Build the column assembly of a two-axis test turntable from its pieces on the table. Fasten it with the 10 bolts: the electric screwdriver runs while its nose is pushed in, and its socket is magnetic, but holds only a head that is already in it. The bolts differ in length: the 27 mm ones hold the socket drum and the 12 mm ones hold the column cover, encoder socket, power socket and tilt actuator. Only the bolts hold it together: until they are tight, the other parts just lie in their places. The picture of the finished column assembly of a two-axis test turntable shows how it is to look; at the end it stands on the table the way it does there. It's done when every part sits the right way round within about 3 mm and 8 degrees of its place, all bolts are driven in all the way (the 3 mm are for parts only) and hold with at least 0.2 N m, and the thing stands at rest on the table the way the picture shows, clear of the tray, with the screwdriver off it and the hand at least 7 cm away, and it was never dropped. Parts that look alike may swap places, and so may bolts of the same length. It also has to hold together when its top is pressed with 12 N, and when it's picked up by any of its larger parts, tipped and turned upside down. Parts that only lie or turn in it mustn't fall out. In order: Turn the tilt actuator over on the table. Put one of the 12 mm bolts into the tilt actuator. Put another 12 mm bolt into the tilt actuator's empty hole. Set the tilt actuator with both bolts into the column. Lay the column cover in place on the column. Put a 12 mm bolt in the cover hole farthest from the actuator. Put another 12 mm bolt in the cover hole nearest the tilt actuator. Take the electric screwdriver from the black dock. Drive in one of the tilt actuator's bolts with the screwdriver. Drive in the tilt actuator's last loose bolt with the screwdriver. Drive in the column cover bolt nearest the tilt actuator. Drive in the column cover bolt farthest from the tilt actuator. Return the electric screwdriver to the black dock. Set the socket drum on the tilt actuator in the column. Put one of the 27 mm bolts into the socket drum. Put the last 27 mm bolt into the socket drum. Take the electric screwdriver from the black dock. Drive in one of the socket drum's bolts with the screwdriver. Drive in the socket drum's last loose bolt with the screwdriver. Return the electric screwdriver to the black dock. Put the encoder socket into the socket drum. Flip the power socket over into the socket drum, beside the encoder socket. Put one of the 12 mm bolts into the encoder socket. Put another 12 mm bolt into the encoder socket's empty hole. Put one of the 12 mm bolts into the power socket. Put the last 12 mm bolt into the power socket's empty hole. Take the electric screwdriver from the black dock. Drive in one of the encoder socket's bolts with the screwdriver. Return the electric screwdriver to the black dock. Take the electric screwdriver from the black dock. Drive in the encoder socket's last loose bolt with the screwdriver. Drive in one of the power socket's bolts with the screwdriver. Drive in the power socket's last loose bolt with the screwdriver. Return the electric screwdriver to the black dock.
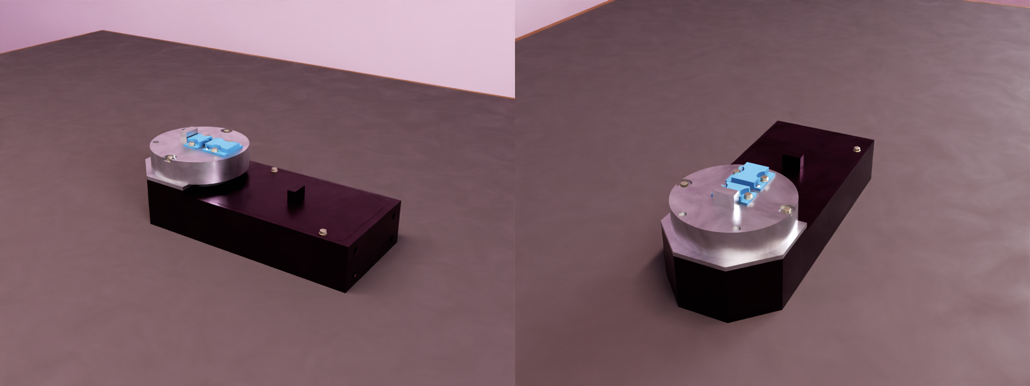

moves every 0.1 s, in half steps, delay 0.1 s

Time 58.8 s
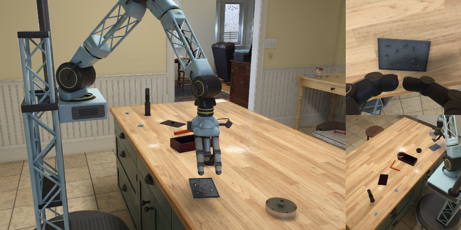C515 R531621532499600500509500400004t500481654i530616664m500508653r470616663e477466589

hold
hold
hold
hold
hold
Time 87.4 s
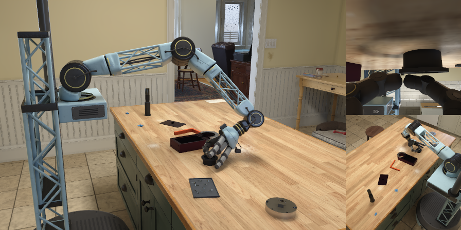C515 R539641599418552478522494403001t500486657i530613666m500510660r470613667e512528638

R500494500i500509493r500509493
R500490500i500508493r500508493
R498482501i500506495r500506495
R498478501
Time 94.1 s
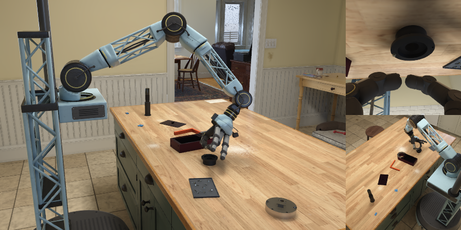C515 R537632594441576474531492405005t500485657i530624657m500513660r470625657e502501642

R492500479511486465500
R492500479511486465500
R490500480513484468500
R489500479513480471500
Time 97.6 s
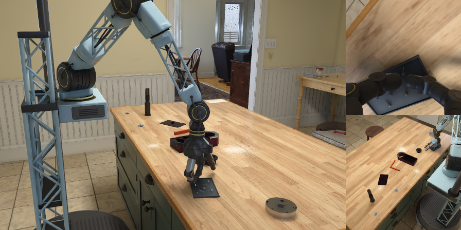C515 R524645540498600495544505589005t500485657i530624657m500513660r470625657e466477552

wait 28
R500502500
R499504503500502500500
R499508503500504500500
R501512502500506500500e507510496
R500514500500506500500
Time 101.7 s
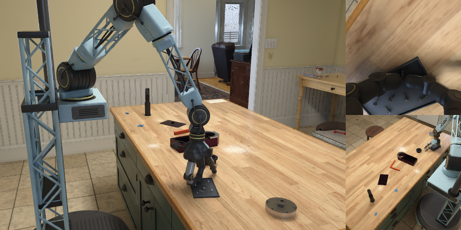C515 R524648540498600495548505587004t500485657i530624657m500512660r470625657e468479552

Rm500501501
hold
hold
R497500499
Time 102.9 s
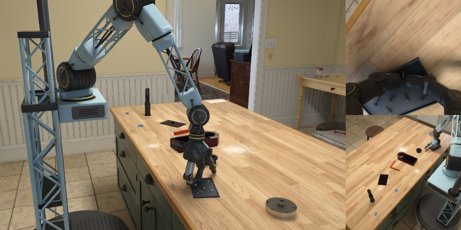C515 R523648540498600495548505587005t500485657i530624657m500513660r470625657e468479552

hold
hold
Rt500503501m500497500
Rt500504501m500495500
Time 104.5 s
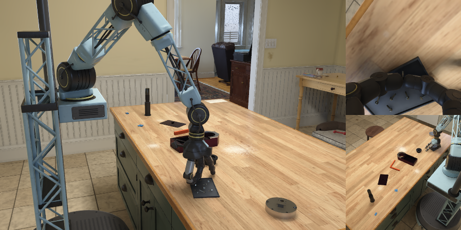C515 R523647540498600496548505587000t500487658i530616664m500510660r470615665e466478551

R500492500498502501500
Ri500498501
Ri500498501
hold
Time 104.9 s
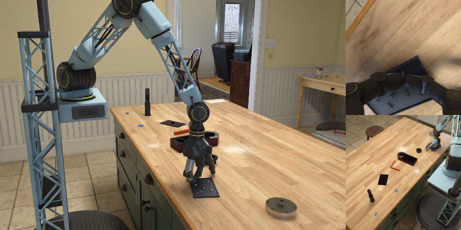C515 R523646540497600495549506587000t500487658i530614665m500510660r470613666e466477553

R500500500
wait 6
Rt500502499
hold
hold
hold
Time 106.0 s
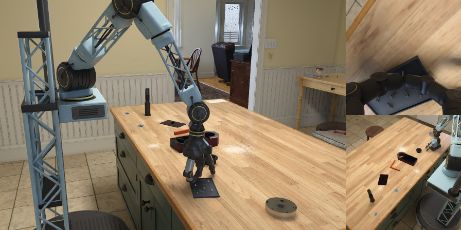C515 R523646540497600495549506587000t500487658i530613666m500510660r470613666e466477553

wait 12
Rm500498500
hold
hold
Rm500498499
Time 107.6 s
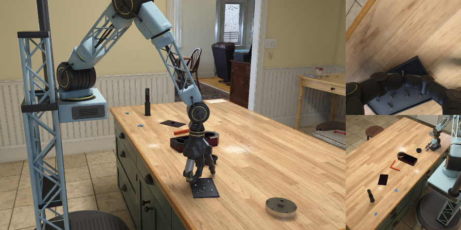C515 R523646540497600495549506587000t500487658i530613666m500510660r470613666e466477553

hold
hold
hold
hold
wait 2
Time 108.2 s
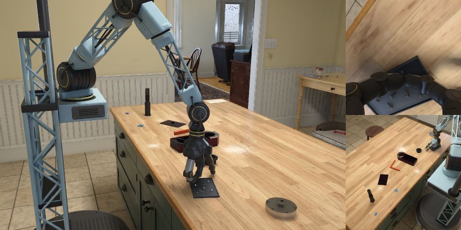C515 R523646540497600495549506587000t500488658i530613666m500510660r470613666e466477553

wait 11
R501496502
R504490507500504500500
R511486517501514497500
R518482529500524496500
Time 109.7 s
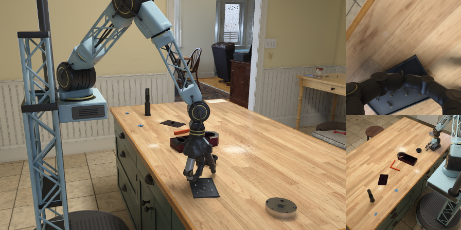C515 R524644541497600495551506586000t500488658i530613666m500510660r470613666e466477553

R524480542497536492500
R528480553496548490500m500497498
R529482555496556490500
R529484550495560489500
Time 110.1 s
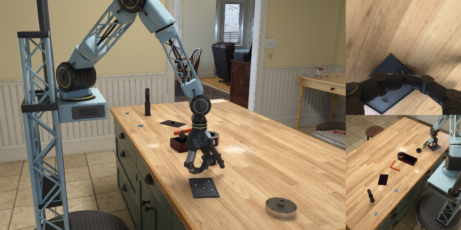C515 R529640551502600493574503567000t500488658i530613666m500510660r470613666e470472563

R524488546494558490500
R522488543494556490500
R521490541492556491500e525490586
R521492538490554492500e522496578
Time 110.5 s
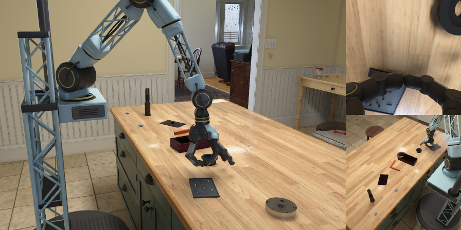C515 R534638560506599488596498530000t500488658i530613666m500510660r470613666e476468581

R522492540490554495500e521500572
R522490540490554495500e521502569
R524490542488552496500
R522492540486550497500t500501500e528512586
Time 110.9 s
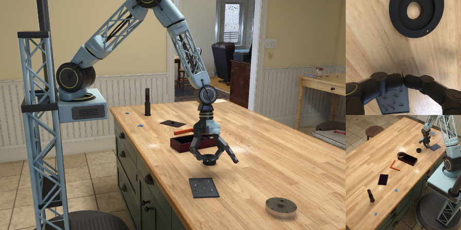C515 R539636568503598479599494490000t500488658i530613666m500510660r470613666e480468596

R522494540483548499500
R519494535477540505500
R517496532473530510500
R514498527471520513500
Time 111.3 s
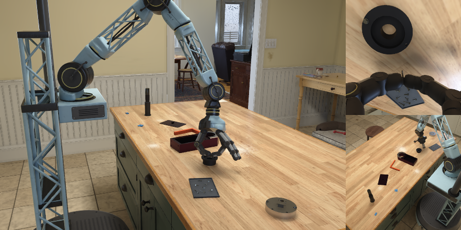C515 R543634576494594466591491460000t500487658i530613666m500510660r470613666e486472615

R510500520467512516500
R511500517467508518500t500502499m500498499e534560585
R512500519465508519500
R511500517466508521500
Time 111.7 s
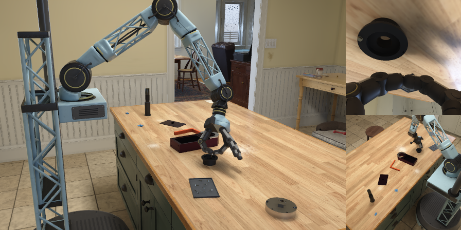C515 R545634580480583448588491453000t500488658i530613666m500509660r470613666e492482634

R512502519467508523500
R511502517469508522500
R509504515470508521500
R507506512474506519500
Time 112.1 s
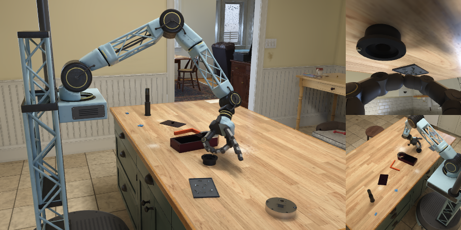C515 R547633583465566433585492449000t500488658i530613666m500509660r470613666e499497647

R506508510479504515500
R503510505487504510500
R501508502493502507500
R499506498
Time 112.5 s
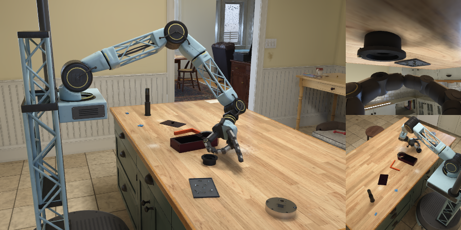C515 R548634585458553427584493446000t500488658i530613666m500509660r470613666e503510653

hold
hold
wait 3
Rt500503498i500497502m500495497r500496502
Rt500504498i500493504m500494497r500492505
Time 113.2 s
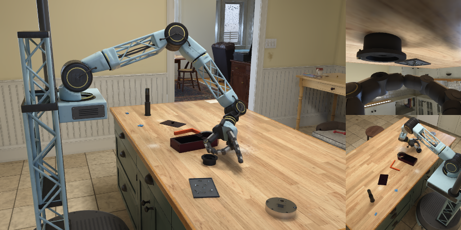C515 R548635585457552426584494447000t500488658i530613666m500509660r470613666e504512654

Ri500492505r500492505
Ri500492505r500492505
Ri500493504r500492505
Ri500492504m500493496r500492504
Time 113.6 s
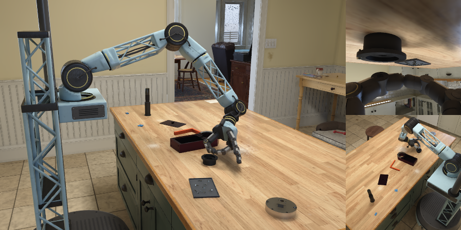C515 R548635585457552426584494447000t500489658i530605671m500509660r470605671e504512654

Ri500492504r500494503
Rr500496502
Rr500497501
Ri500498501r500497501
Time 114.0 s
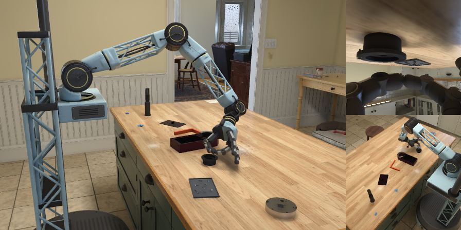C515 R548635585457552426584494447000t500489658i530597675m500509660r470597675e504512654

hold
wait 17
R500496500
R501490497501502497500
R499488487504502495500
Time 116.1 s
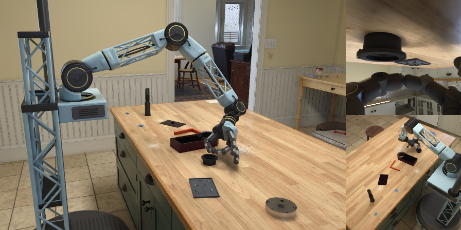C515 R548634585457552426584494446000t500489658i530595676m500509660r470594676e504512654

R495488477509504492500t500503499
R492492465514506489500
R492496456520508483500e491444440
R487502445524510478500m500492495
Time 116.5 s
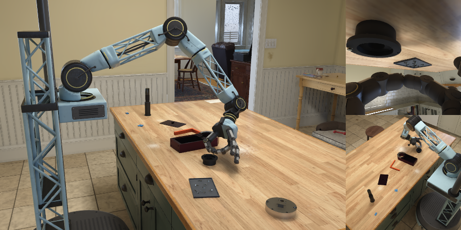C515 R547633579458560432582492443000t500488658i530595676m500509660r470594676e503506649

R484506437526510474500
R482510433526510474500
R483510431526512474500
R485508430525512473500
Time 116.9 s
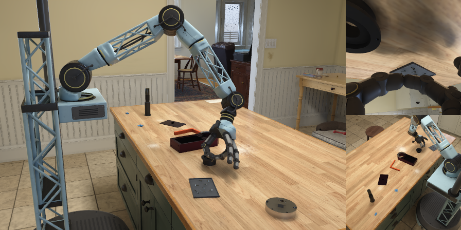C515 R544635566466578447576490436000t500488658i530595676m500509660r470594676e500493633

R486506431526512470500
R484508432526510470500
R483510431526510470500
R481512432524512471500
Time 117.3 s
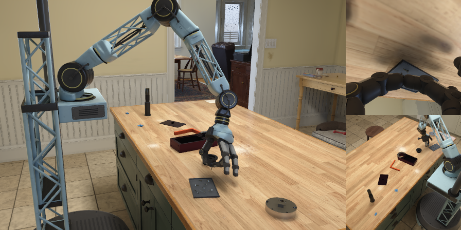C515 R542637552480591465568487428000t500488658i530595676m500509660r470594676e495483614

R481512432523512469500m500493496e463472398
R482514436522510470500e464480404
R485516441520510471500e463486403
R487518452517508478500
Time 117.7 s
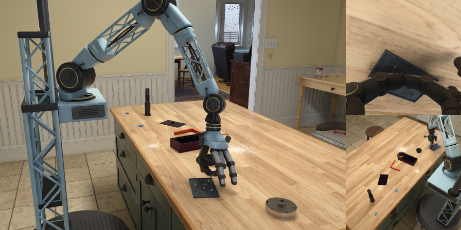C515 R539640539497598481559486421000t500488658i530595676m500509660r470594676e488478593

R491520466513506483500t500504498
R496518482507504489500
R496516490504502495500
hold
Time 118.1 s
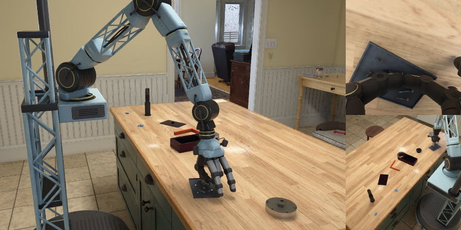C515 R537644533507599488554486417000t500488658i530595676m500509660r470594676e482477577

R500504500
hold
hold
hold
hold
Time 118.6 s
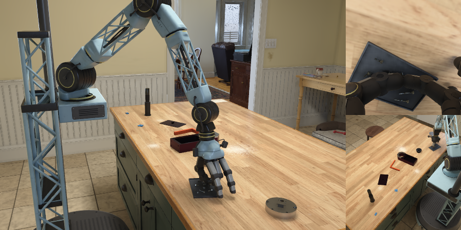C515 R537645532507599489554486417000t500488658i530595676m500509660r470594676e482478575

R500502500
R500506500
R502508499
R502508499
R500508500
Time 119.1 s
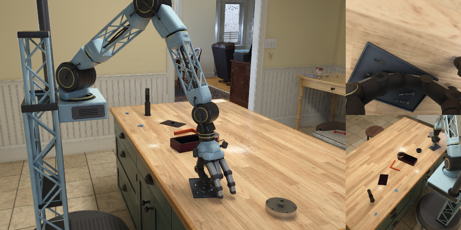C515 R537646532507599489554486417000t500489657i530595676m500509660r470594676e482479575

R500508500t500502500i500503499m500494497r500504498
Ri500506497r500507497
Ri500508496r500508496
Ri500507496r500507497
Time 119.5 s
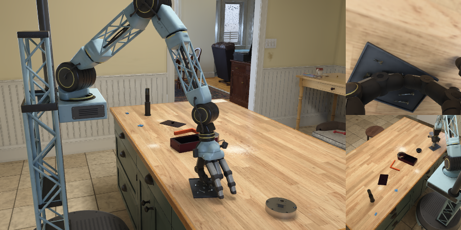C515 R537646532507599489554486417000t500489657i530598674m500509660r470599674e483479575

Ri500505497r500505497
Ri500503498
Ri500502499r500502499
hold
R500510500
R500512500
Rm500494497
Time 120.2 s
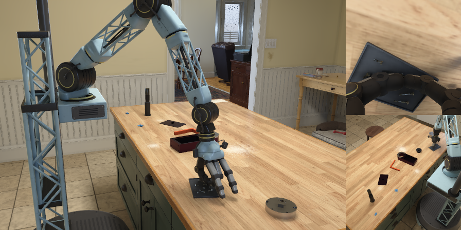C515 R537646532507599489554486417000t500489657i530606671m500510660r470606671e483479575

R500500500t500501501
hold
hold
hold
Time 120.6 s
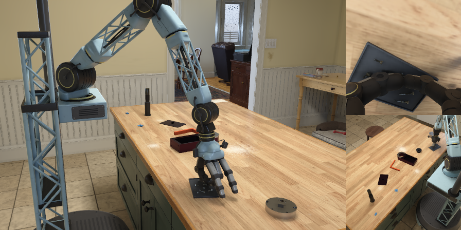C515 R537646532507599489554486417000t500488658i530606671m500509660r470606671e482479575

hold
hold
hold
Rt500501500m500497499
Rt500499500m500500501
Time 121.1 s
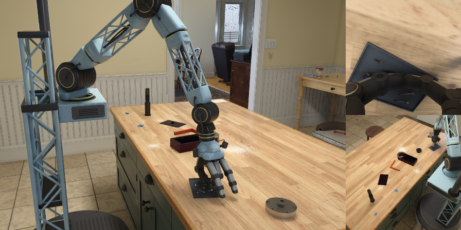C515 R537646532507599489554486417000t500488658i530606671m500509660r470606671e482479575

Rm500501500
hold
Rt500498500m500502500
Rt500497501m500503500
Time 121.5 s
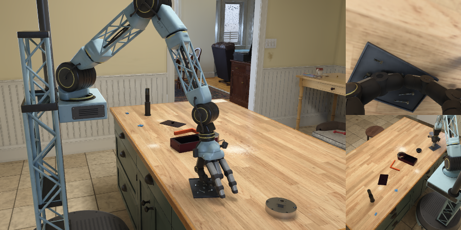C515 R537646532507599489554486417000t500488657i530606671m500510660r470606671e482479575

Rt500495501m500503500
hold
Rt500496501
Rt500497501
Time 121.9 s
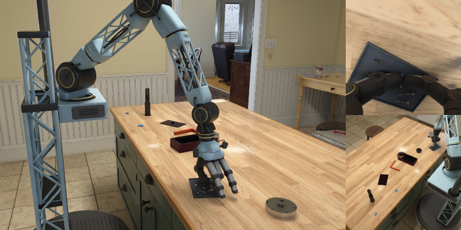C515 R537646532507599489554486417005t500485657i530606671m500513660r470606671e483479575

R500498500
R500494500t500501500i500509495m500501500r500508495
R500490500503500501500t500498500i500513492m500504500r500513491
R500488500505500504500t500494500i500514490m500508501r500515489
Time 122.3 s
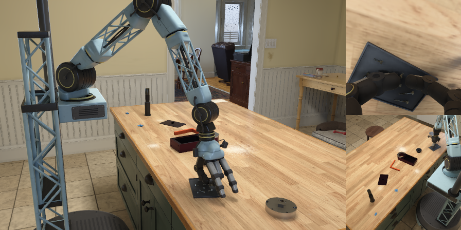C515 R537645532507599489554487417007t500483658i530610668m500513660r470609669e482478575

R500490500509500506500t500493500i500510492m500508500r500511491
R500494500512498509500r500507494
R500498500512498509500r500504496
R501498497511500507500i500504497m500501500
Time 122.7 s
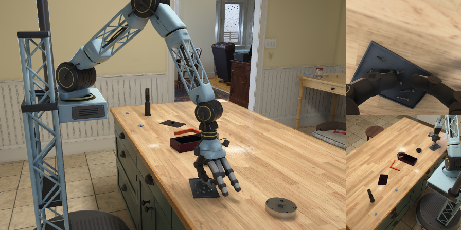C515 R537643532502600495555495417021t500477658i530622660m500521660r470622659e481479572

hold
R500498500r500501499
hold
R500498500
hold
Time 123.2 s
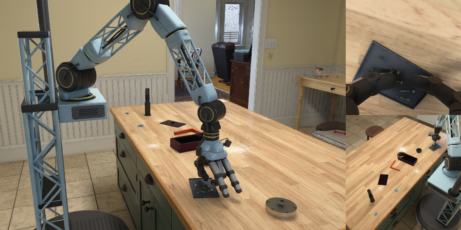C515 R537643532500600499555499417022t500476658i530623658m500522660r470624657e480480569

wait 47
R500500500500504500500t500504500m500497500
R498500501500510500500t500505500m500495500
R498500501500522500500t500505500
R498500501499534498500t500504500m500495500
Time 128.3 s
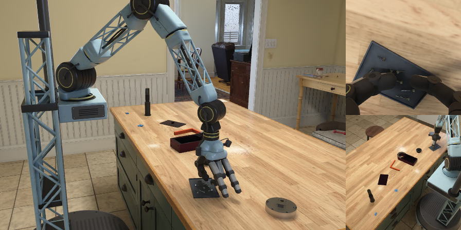C515 R537643532500600499552499415018t500478658i530623658m500520660r470624657e480480569

R499502503497546499500t500503500m500495500
R498502504497556499500t500503500
R498502504496562500500t500499500m500499500
R497502502496564500500t500502498i500500499m500496498r500499501
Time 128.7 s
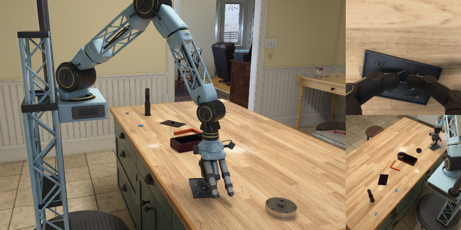C515 R537643533500600498523498403008t500482658i530623658m500514660r470624657e483480575

R498502504496566500500t500505497i500496503m500491496r500496503
R497502502496566500500t500507496i500492506m500489494r500493506
R498502501496564500500t500506497i500492506m500491496r500492506
R499502503497562502500t500499502i500511490m500506503r500503498
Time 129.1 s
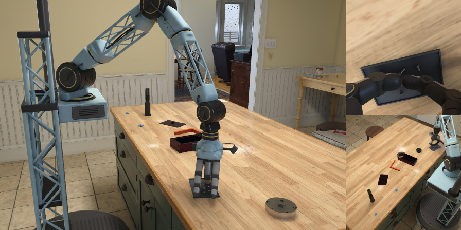C515 R536644533499600496474495403000t500485656i530616665m500507657r470621659e488481584

R499502503497558502500i500515487m500507504r500505496
R499502503497552502500r500505496
R498502501497540502500r500503497
R498502501498526501500i500505496
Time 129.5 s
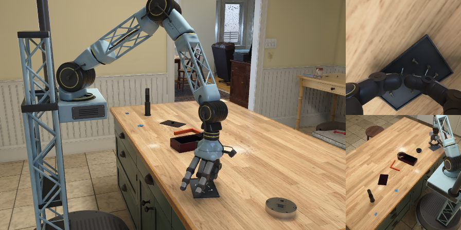C515 R536644534495600495436493423003t500485657i530620661m500512659r470623658e493485593

R498502501498514501500i500505496r500502499
hold
R501500502500502500500i500501499
Ri500501499
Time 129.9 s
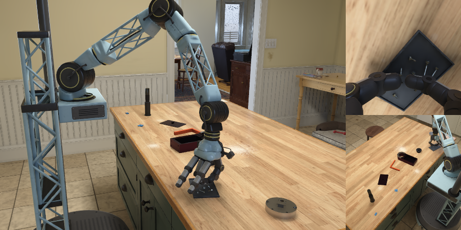C515 R536645534494600494427492433004t500485658i530624657m500513660r470626656e495486596

hold
R500500500
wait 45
R500502500500502500500
R500504500502504499500
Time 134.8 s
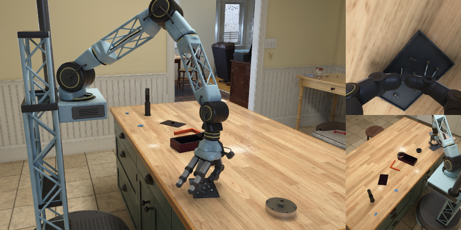C515 R536645534494600495426492433004t500485658i530623658m500513660r470625657e495486596

R501510502503506498500
R502514499502508496500
R500514500501508497500
R501512502502506499500
